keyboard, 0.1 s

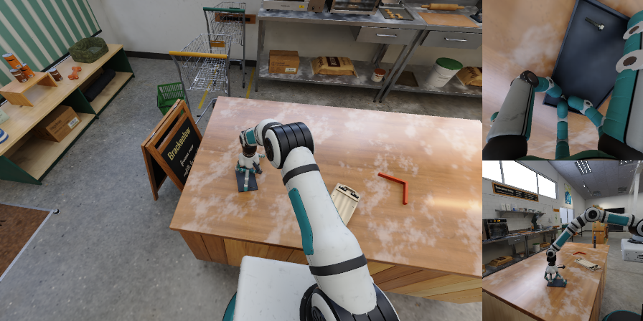R 40 897 642, 1 100 3, -90 0 43, 17, tips 0 -16 132, 115 -37 127, 10 13 132, -10 13 132, -113 -36 129. Base. Camera 900, 0 78 62, 100 0 0

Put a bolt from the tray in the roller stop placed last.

> index -1 -1 2
